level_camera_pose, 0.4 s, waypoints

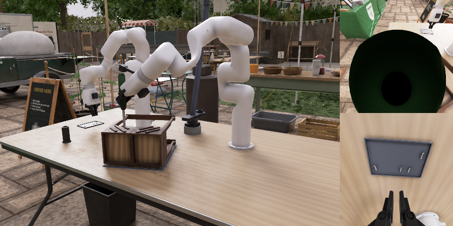R -497 451 1948, 17 97 -17, 61 2 79, 11. L -196 237 1270, -64 63 44, 57 0 82, 29. Camera 544, -1 23 97, 100 3 0
R376613737517597483561502579011 L451559567436563544557500582029

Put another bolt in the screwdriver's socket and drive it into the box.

R375622741514598487570500572011 L451559567436563544557500582000
